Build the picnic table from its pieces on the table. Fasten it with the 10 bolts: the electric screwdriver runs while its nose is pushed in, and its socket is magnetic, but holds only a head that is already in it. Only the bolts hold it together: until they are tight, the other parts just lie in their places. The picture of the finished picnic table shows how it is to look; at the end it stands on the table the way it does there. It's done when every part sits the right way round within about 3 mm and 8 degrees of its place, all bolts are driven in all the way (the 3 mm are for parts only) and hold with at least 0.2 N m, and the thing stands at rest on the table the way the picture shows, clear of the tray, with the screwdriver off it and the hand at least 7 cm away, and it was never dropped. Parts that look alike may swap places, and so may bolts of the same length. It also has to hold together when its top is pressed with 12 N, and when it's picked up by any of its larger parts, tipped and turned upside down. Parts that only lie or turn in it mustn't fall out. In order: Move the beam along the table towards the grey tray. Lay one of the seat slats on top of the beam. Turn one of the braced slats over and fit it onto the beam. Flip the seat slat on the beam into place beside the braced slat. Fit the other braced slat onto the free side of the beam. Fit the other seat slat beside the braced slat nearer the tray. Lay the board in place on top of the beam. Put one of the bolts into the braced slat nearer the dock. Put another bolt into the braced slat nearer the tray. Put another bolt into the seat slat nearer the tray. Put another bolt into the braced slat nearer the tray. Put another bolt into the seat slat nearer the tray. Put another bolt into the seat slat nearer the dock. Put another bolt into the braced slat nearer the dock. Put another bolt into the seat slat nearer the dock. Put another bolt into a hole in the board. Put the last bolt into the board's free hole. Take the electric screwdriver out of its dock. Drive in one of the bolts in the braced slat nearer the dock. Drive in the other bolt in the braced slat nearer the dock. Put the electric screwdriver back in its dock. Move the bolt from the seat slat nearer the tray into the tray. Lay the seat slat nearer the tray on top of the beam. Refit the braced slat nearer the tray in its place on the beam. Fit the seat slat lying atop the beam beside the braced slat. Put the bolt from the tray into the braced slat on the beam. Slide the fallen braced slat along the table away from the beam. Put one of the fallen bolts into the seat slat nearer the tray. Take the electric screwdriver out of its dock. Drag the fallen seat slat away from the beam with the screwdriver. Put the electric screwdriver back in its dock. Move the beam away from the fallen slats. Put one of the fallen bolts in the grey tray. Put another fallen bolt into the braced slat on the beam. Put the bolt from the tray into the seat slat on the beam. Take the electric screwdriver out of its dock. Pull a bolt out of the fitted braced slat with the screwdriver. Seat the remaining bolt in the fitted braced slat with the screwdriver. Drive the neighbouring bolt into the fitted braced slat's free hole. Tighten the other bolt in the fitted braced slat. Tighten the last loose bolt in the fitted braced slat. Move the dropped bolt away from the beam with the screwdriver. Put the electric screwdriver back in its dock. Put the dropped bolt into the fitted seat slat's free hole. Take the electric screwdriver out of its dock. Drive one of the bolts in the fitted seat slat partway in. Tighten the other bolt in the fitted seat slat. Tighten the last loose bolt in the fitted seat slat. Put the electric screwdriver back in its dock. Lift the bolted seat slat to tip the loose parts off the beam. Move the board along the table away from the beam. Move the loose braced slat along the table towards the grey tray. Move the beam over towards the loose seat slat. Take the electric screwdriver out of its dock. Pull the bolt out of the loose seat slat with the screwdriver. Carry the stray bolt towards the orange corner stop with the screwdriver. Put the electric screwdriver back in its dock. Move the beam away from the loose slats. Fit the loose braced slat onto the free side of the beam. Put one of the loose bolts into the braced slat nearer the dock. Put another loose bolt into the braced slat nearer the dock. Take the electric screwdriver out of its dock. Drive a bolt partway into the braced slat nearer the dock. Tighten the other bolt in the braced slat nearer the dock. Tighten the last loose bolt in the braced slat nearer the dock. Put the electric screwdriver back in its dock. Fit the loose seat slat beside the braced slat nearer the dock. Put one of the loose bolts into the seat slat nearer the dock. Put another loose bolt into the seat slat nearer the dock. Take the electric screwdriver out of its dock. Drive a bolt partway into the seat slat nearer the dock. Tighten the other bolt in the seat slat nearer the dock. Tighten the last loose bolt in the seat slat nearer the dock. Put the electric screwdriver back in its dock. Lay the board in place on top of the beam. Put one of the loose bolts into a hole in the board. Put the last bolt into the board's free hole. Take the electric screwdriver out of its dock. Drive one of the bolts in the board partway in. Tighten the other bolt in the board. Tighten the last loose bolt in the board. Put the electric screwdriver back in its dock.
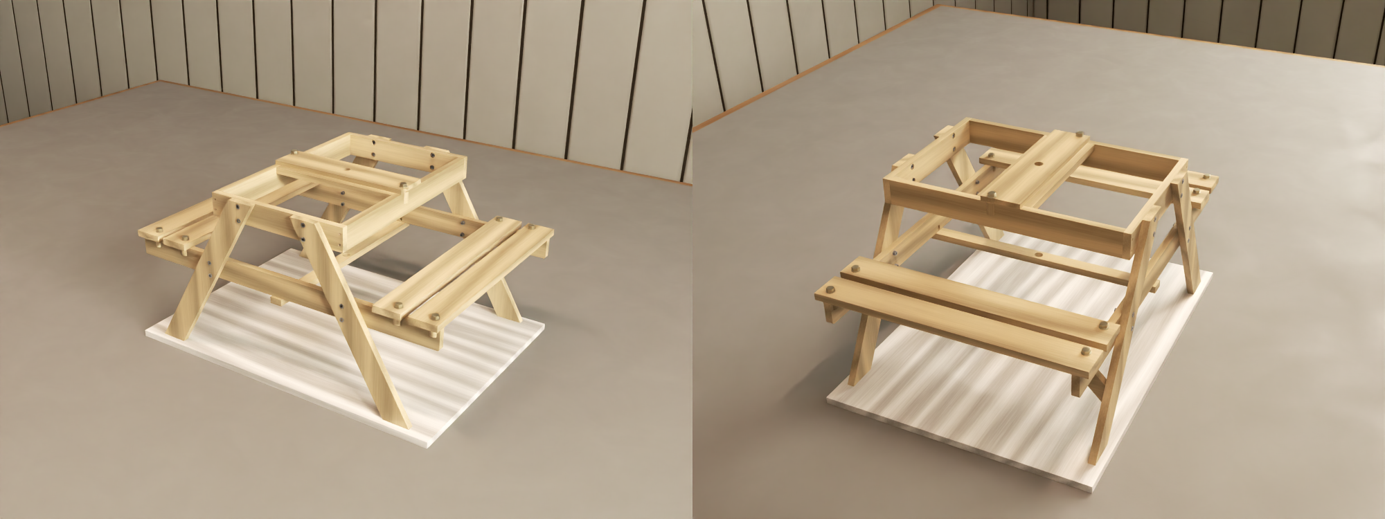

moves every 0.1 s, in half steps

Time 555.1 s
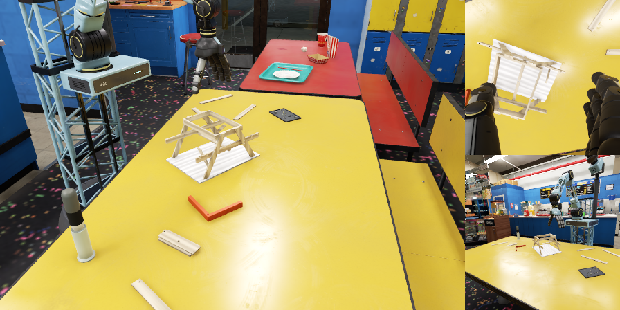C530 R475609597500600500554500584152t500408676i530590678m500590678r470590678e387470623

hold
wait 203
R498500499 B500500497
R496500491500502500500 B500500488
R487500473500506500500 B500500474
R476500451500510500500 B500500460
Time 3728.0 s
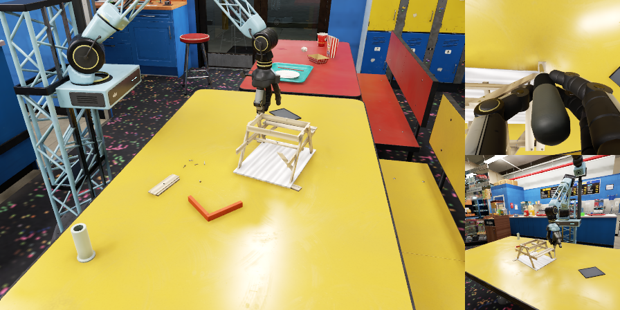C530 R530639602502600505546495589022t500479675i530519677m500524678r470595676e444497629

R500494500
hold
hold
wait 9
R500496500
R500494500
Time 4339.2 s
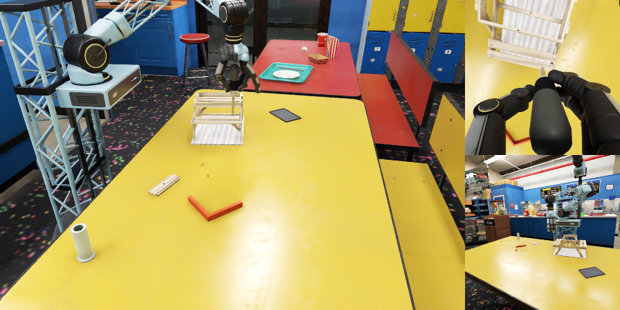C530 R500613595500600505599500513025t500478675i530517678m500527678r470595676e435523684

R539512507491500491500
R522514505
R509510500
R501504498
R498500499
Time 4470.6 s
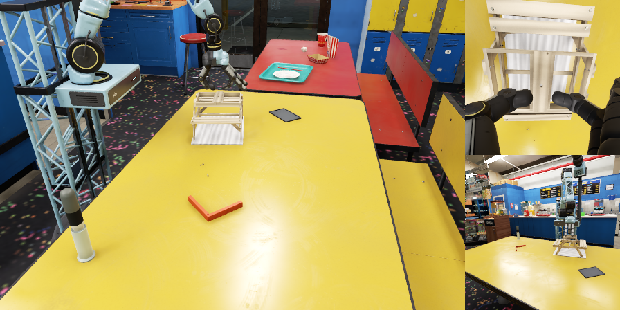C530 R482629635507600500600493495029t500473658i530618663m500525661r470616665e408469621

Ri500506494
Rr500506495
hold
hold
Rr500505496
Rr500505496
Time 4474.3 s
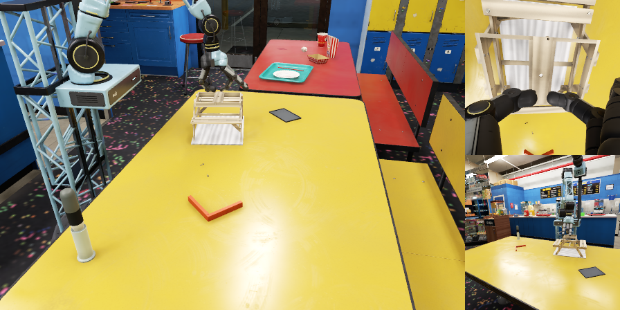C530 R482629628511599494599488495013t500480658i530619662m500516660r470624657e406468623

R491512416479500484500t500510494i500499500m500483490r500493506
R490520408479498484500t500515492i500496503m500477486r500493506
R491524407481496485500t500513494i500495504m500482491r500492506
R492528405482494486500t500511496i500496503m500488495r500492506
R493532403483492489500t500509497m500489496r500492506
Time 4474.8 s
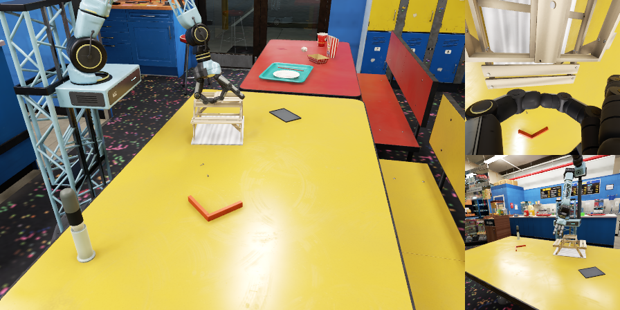C530 R480635603525594479597475501000t500487654i530611668m500505654r470615665e406469630

R494532406487492491500t500498504i500514488m500508506r500510492
R494532406488490493500
R491532407490490497500r500511491
R492534409494490499500r500504496
R493536408497490501500
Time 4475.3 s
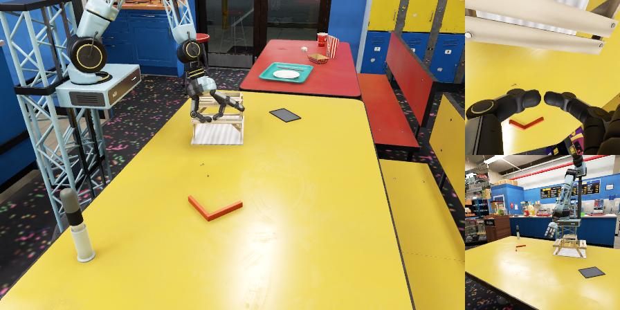C530 R478643581531591473595471511003t500485658i530624657m500512660r470624658e420477634

R492536409498488504500e564534462
R494534410501488507500e563536459
R494538413502488510500e562538447
R495538416503492511500e555536439
R498534424505494512500e545534440
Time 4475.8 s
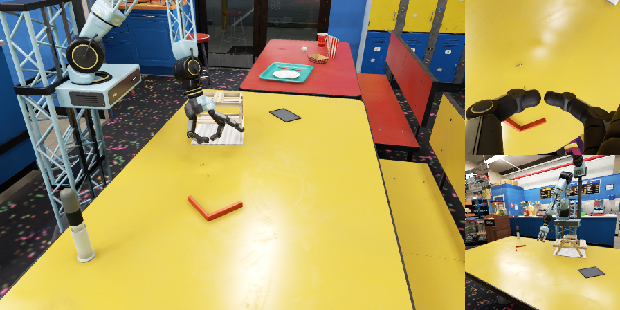C530 R476654555527594477595478522004t500485658i530625656m500513660r470624657e437487620

R498530431506494514500e543534448
R495536429506494514500e546540448
R494544426507494517500e552552449
R494546435507496517500
R496544448504498514500
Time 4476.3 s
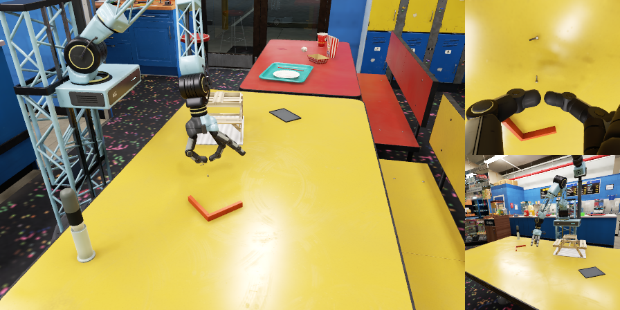C530 R475665536514598484596491526004t500485658i530625656m500513660r470624657e450499607

R498534470502498508500
R499520486
R497510496
R500502500500500500500
R500500500
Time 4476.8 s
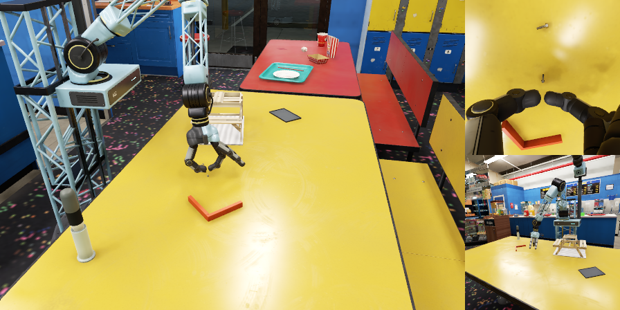C530 R474671532510598486596494527004t500485658i530625656m500513660r470624657e455506604

hold
hold
hold
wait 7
R499504502
R499514506
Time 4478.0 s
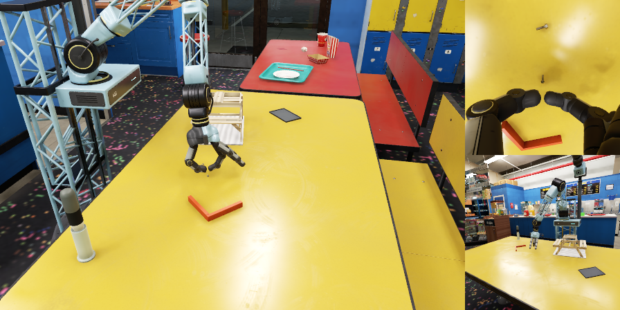C530 R474671532510598486596494527004t500485658i530625656m500513660r470624657e455506604

R500522509
R500528509
R500526504
R500518500
R502510501
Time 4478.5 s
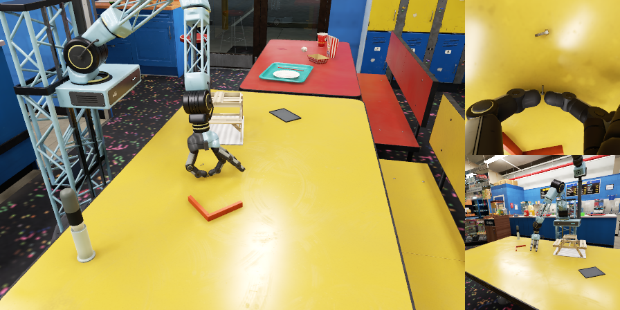C530 R474677533510598486596494527004t500485658i530625656m500513660r470624657e458510602

hold
hold
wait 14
R497500501
R497502501
hold
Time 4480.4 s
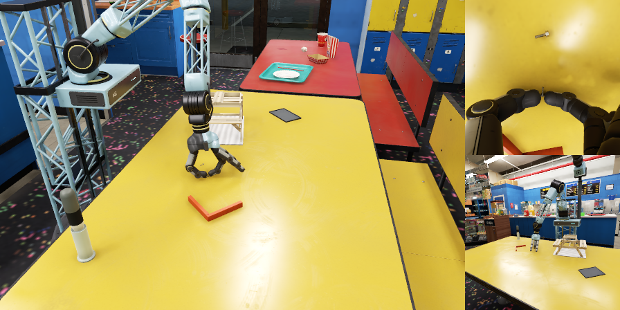C530 R474678534510598486596494527004t500485658i530625656m500513660r470624657e458510601

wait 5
Rt500501500
Rt500504500m500496500
Rt500505500m500495500
Rt500505500m500495500
Rt500500499i500499501m500499499r500499501
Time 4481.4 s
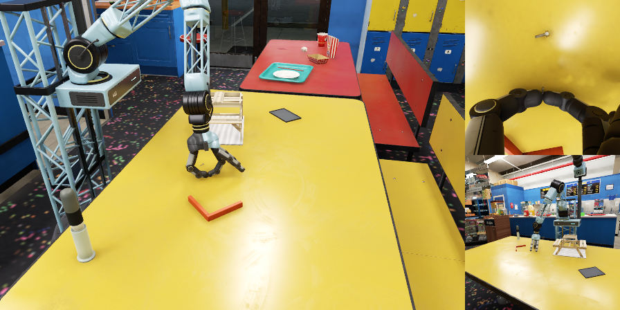C530 R474678533510598486596494527000t500488659i530625656m500510661r470624657e458510601

R500498500i500497503r500498502
R500494500r500496503
R500488500i500496503r500496503
R500482500i500497503
R502480501r500499501
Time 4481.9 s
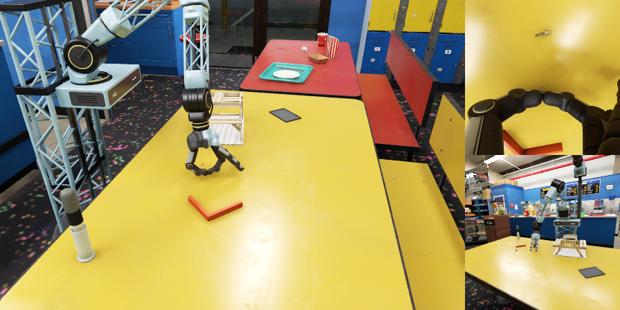C530 R474675533510598486596494527000t500487658i530621660m500510660r470620660e457508602

R502480501
R500486500i500500499
Rr500499501
hold
hold
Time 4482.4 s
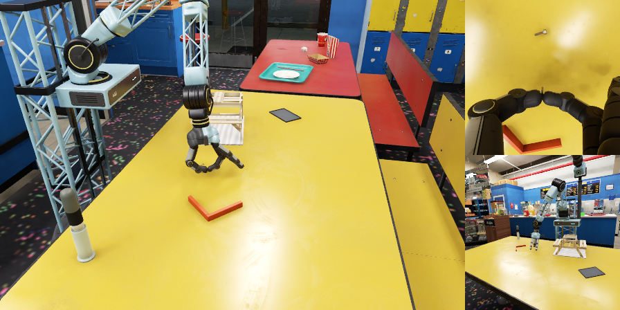C530 R474672533510598486596494527000t500487658i530616664m500510660r470619661e456506604

hold
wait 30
R497496501500502500500t500501499i500505496m500499499r500499501
R495490504498506499500i500503497m500498499r500496503
R491480513497514496500t500502499i500502498r500494504
R485468524495524493500i500501499r500494504
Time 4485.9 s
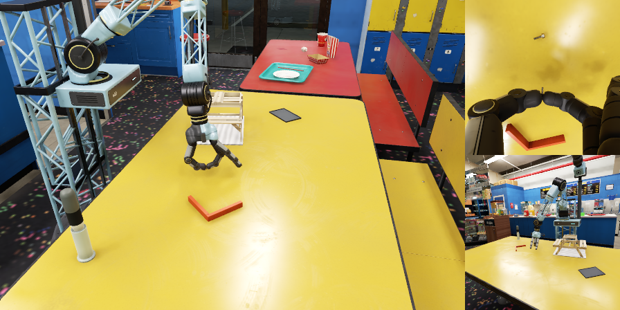C530 R473669535511598483598492519000t500487657i530614666m500510660r470615665e454504606

R476462537490536490500i500502498r500496503
R467462548486550488500i500503498r500497502
R465464554486554488500
R468470547489550492500
R474476540490544493500e454456498
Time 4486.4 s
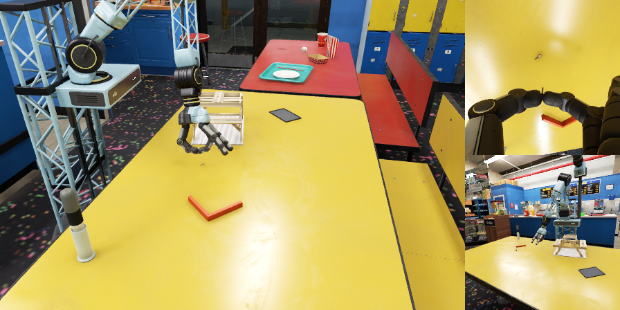C530 R466660546510595469597483480000t500487657i530615665m500510660r470611667e442492618

R479480534492540494500
R479482534495538497500e452454438
R483482532496536498500
R483480532496538498500
R481476544496546500500
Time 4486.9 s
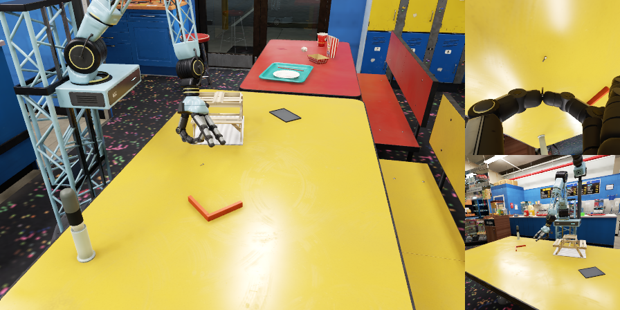C530 R460654557500592461580476445000t500487657i530616664m500510660r470611667e431482610

R479472552496558500500e471478478
R482472551498564504500
R488472552502564505500r500500501
R494472554502564508500
R495470552506564510500
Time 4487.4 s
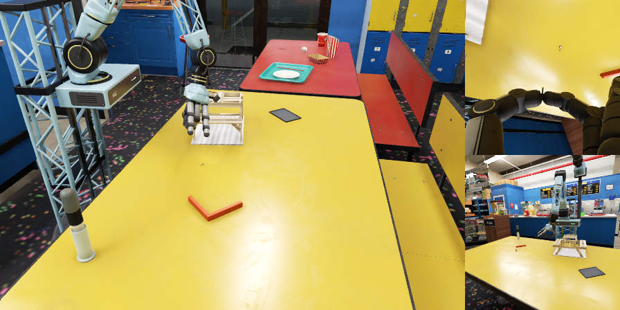C530 R455646571475591467536477410000t500488657i530616664m500510660r470611668e425478606

R499472552510564512500r500500499
R505474550511562513500r500502499
R512476550514562516500r500501499
R517476550517562518500r500499501
R520476547521562520500r500503498
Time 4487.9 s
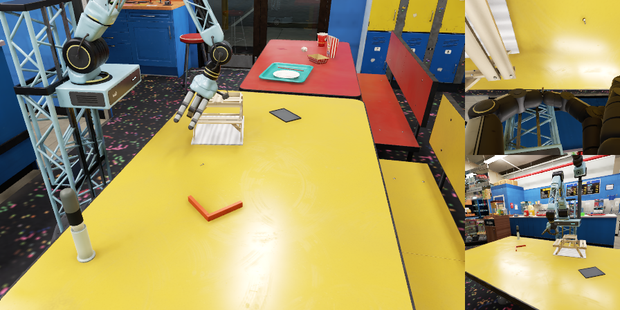C530 R456638587452588498482488402000t500488657i530616664m500510659r470609670e427479599

R520476543524560519500e522524446
R523478542525558520500
R527478542530556521500
R531480544533556522500
R532482542536554522500
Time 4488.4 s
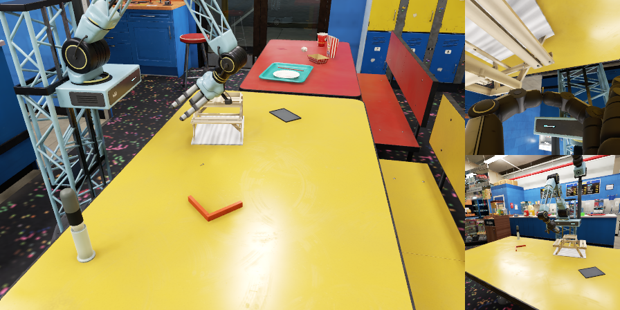C530 R463631601447572546436502424000t500488657i530616664m500510659r470615665e433486587

R533482540539552521500
R536480542541550522500
R539484541545546522500
R541488542547544518500e528560418
R537496538545540517500e521564409
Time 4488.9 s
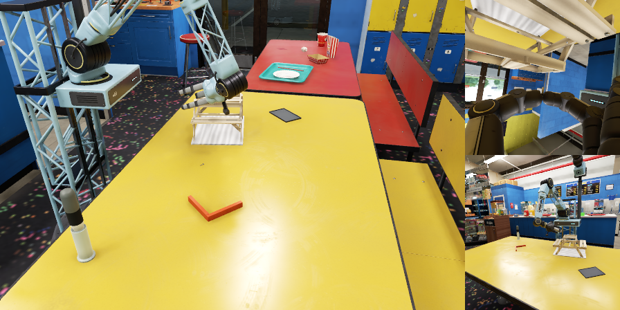C530 R473625614465537586409509459000t500488657i530616664m500510659r470615665e440498570

R531504535542536515500
R525518525533528511500
R518530517521520507500
R509536505
R503534499504504502500
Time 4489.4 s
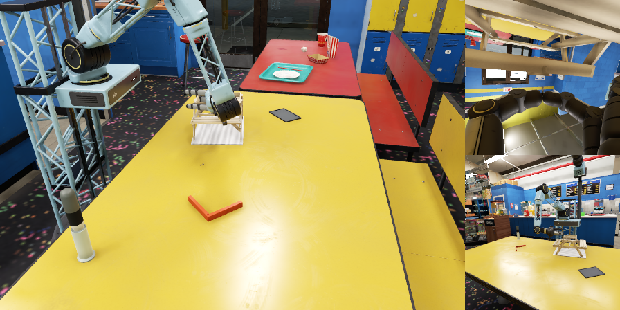C530 R479630619479516596403508477000t500488657i530616664m500510659r470615665e447512557

R500524500
R500514500
hold
R500502500
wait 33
R502502501
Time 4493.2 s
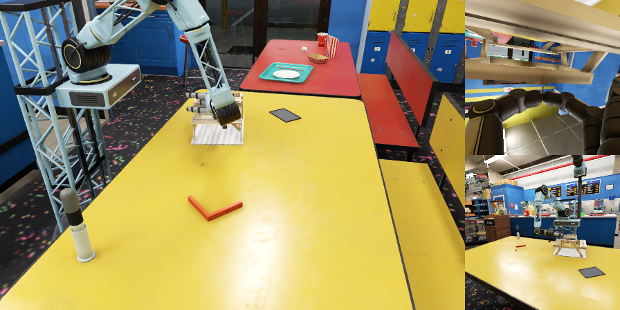C530 R479633619479516597403507478000t500488657i530616664m500510659r470615665e448516556

hold
R502502501
R500502500
hold
R500502500
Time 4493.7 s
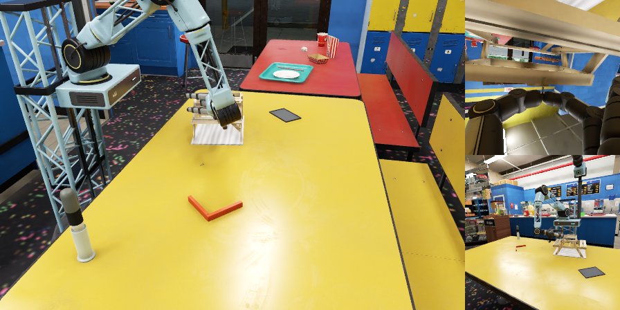C530 R479634619479515597403507478000t500488657i530616664m500510660r470615665e449516555

hold
hold
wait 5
R500502500
R500504500
R501504498
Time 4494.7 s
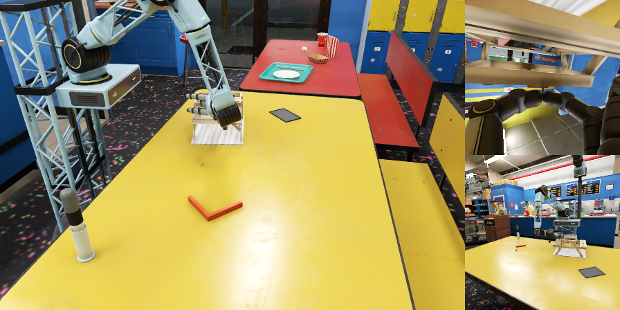C530 R479635619479515597403507478000t500488657i530616664m500510659r470615665e449517555

hold
hold
hold
hold
hold
hold
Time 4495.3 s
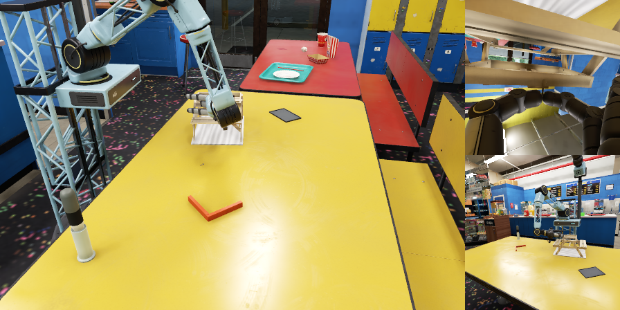C530 R479635619479515597403507478000t500488657i530616664m500510660r470615665e449517555

R499502502
hold
hold
hold
hold
hold
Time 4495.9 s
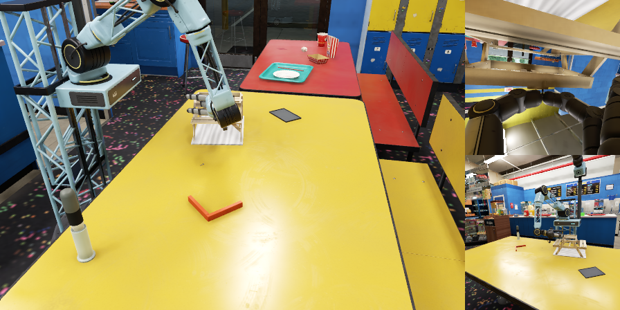C530 R479635619479515597403507478000t500488657i530616664m500510660r470615665e449517555

hold
hold
Rt500501500m500499500r500501499
Rt500499500i500501500m500499500r500501500
Rm500501500
Rr500501499
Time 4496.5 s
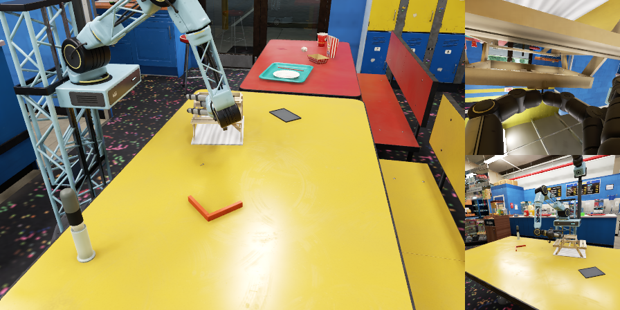C530 R479635619479516597403507478000t500487658i530616664m500510660r470614665e449517555

Rt500498500i500504497m500502500r500505496
Ri500506495m500502500r500507494
Ri500506495r500507494
Ri500504496r500506495
Ri500504496
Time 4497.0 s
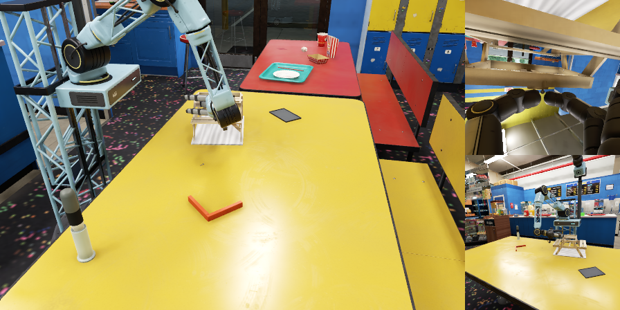C530 R479635619479516597403507478004t500485658i530621660m500512660r470622659e449517555

Ri500504496r500502498
Ri500503497
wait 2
Ri500503497
hold
Ri500503497
Ri500503497
Ri500503497
Ri500503497
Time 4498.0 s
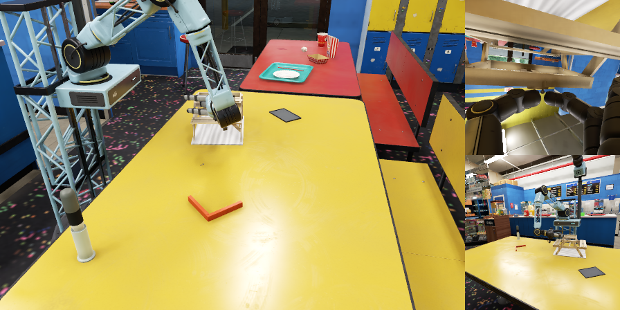C530 R479635619479516597403507478004t500485658i530616664m500512660r470624657e449517555

hold
Ri500505496
Ri500506495
hold
Ri500505496
Ri500505496
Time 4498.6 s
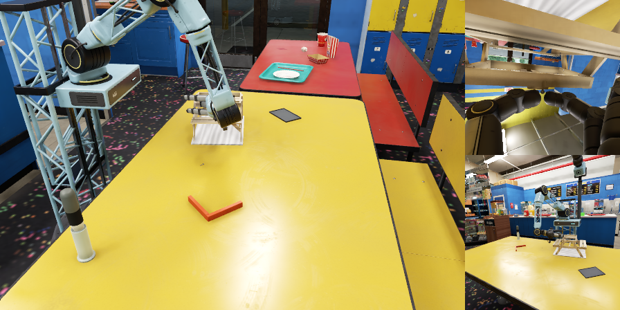C530 R479635619479516597403507478004t500485658i530619662m500512660r470624657e449517555

Ri500505496
Ri500503497
hold
hold
hold
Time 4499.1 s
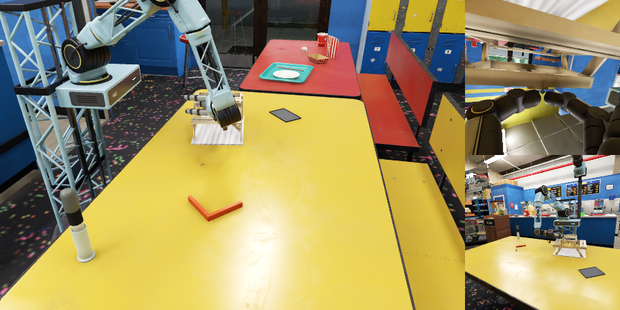C530 R479635619479516597403507478004t500485658i530624657m500512660r470624657e449517555

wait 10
R500494500
R499488497
R500484496
R500484491
R501488480495504502500
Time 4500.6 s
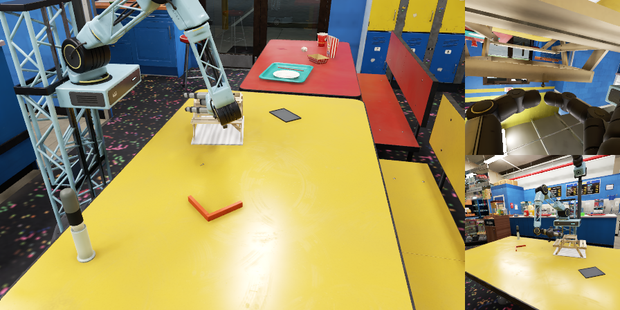C530 R479632618479516597403508478004t500485658i530624657m500512660r470624657e448515556

R499492468487508507500
R493502453477512513500
R491514441469518520500
R488526433461524522500
R487536432455526524500
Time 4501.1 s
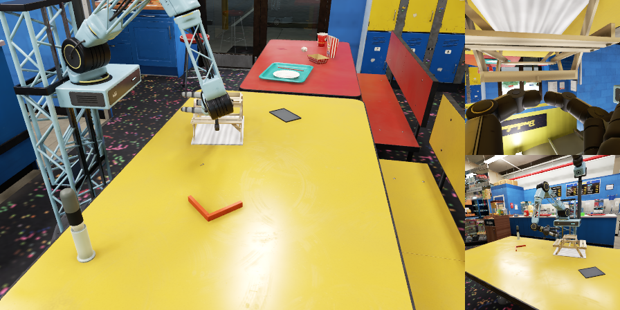C530 R478635605490536593401490493004t500485658i530624657m500512660r470624657e441504558

R486542433455528526500
R487544432453530525500
R488544430452532522500
R486542433453534520500
R486544433453536520500
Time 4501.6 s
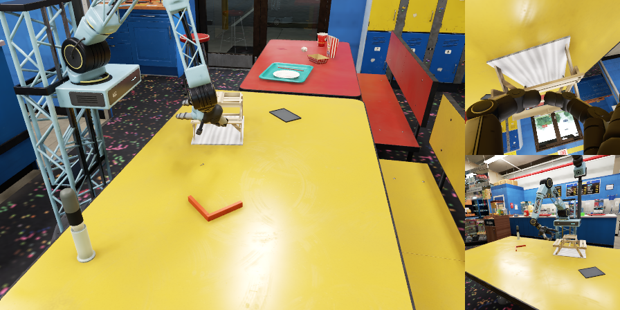C530 R474647586503570572408473529004t500485658i530624657m500512660r470624657e436494568

R487546432454538518500
R487548432455538517500
R487548432455538517500
R488550437456540515500
R490550442458538511500
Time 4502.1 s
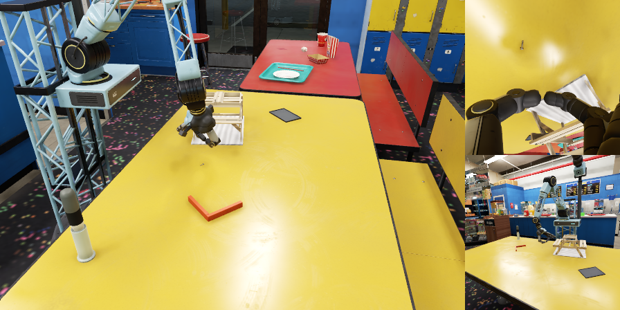C530 R471661566510592537431480569004t500485658i530624657m500512660r470624657e436491578

R491544450464532508500
R493538462472524505500
R495528475480516503500
R498520490489508503500
R499512497
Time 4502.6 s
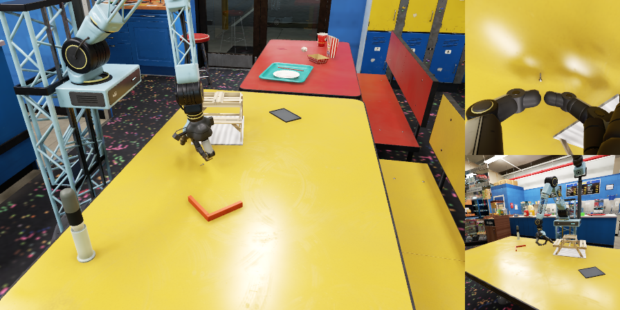C530 R469670556511598515447493584004t500485658i530624657m500512660r470624657e441494582

hold
hold
hold
hold
hold
hold
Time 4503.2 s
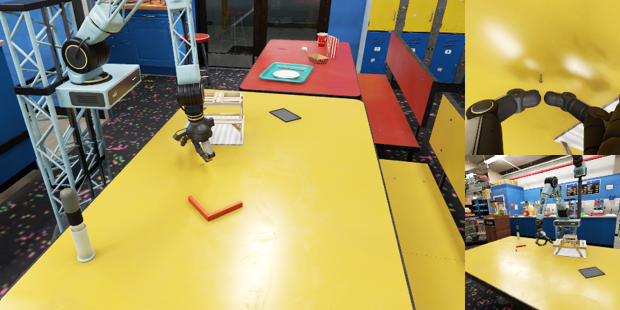C530 R469671556510599514447494585004t500485658i530624657m500512660r470624657e441494582

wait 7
R498504499500498500500
R494512494501496498500
R493522492501496498500
R493530492500496500500
R497528496
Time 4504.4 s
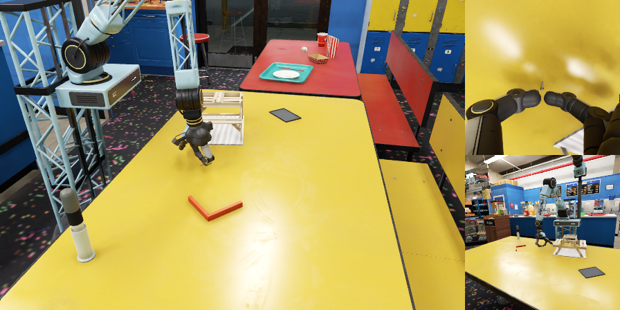C530 R468675555510598514445494583004t500485658i530624657m500512660r470624657e443497577

R498518499
R500508500
hold
hold
hold
hold
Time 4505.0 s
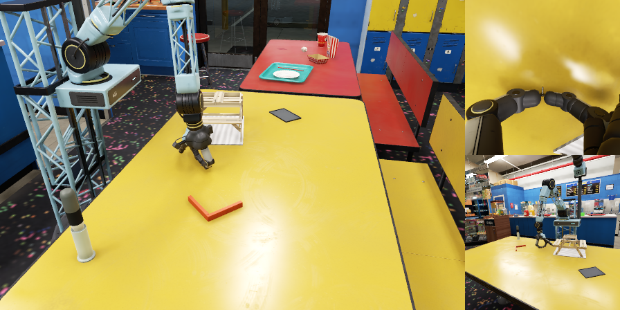C530 R468678555510598514444494583004t500485658i530624657m500512660r470624657e444499575

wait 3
Rt500501500m500499500
Rt500505500m500496500
hold
Rm500495500
Rt500499499m500499499r500499501
R498496499t500499499i500498502r500498502
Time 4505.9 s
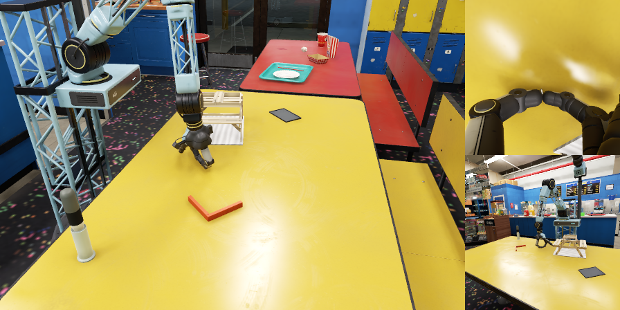C530 R468678555510598514444494583000t500488659i530624657m500510661r470624657e444499575

R498492499i500497503r500497503
R499486502t500501500i500496503r500496503
R501482503
R502478501i500499501r500498502
R500480500t500501499i500499501m500499500
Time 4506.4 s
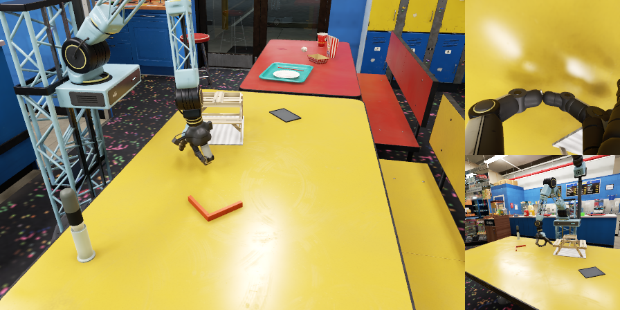C530 R468673555510598514444494583000t500487658i530621660m500510660r470620661e442496578

R500488500
Ri500499501
hold
Rr500501499
Ri500501499
hold
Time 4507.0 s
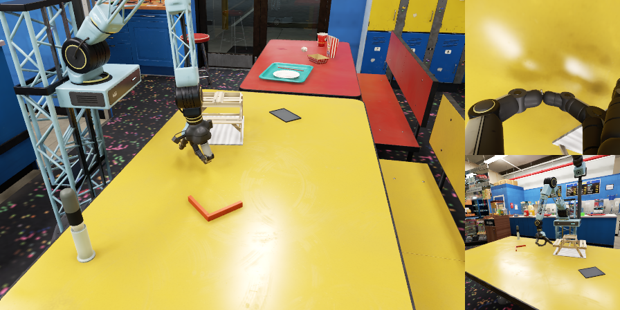C530 R468672555510598514444494583000t500487658i530620661m500510660r470620661e441495579

Rr500499501
hold
Rr500499501
Rr500501499
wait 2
Rr500499500
hold
Rr500499501
hold
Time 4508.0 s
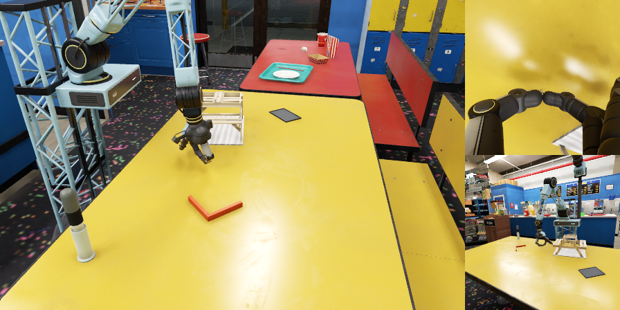C530 R468672555510598514444494583000t500487658i530619662m500510660r470619661e441495579

hold
hold
R502492505
R501480514
R503472520
